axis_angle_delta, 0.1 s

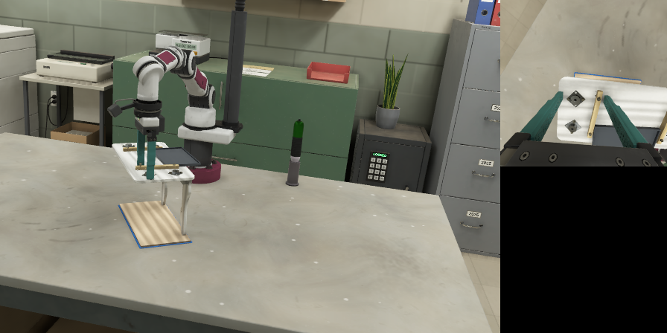R 544 12 204, -1 -1 -100, -81 -59 1, 80. Camera 1778 473 669, -94 -15 -32, -19 98 9

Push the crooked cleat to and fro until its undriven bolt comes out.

position: -0.5 0.4 0.1; rotation: -0.12 0.00 0.99 0.1
